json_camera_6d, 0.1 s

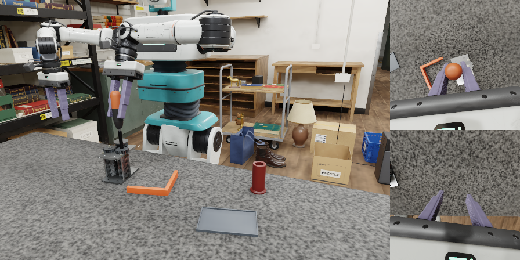R -522 -56 1063, 3 95 32, -83 -16 53, 60. L -248 -50 867, -15 99 -3, -89 -12 44, 31. Base. Camera 451, -3 -95 -32
{"right": {"position": [-0.522, -0.056, 1.063], "rotation": [-0.551, 0.281, -0.786, -0.834, -0.157, 0.528], "gripper": 0.060}, "left": {"position": [-0.248, -0.050, 0.867], "rotation": [-0.430, -0.093, -0.898, -0.890, -0.122, 0.439], "gripper": 0.031}, "base": [0.000, 0.000, 0.000]}

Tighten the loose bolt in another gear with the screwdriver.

{"right": {"position": [-0.522, -0.055, 1.063], "rotation": [-0.551, 0.282, -0.786, -0.834, -0.157, 0.528], "gripper": 0.060}, "left": {"position": [-0.249, -0.054, 0.866], "rotation": [-0.431, -0.088, -0.898, -0.890, -0.121, 0.439], "gripper": 0.000}, "base": [0.000, 0.000, 0.000]}
